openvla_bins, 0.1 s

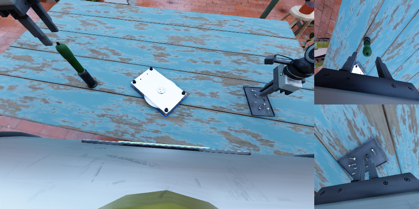R 459 -54 499, 0 44 90, 39 -83 40, 11. L -318 -209 342, 0 44 90, -11 -89 43, 54. Base. Head 4 64. Camera 1230, 0 -44 -90

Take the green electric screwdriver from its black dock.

128 130 129 128 132 137 26 128 128 128 128 128 128 125 128 128 128 128 128
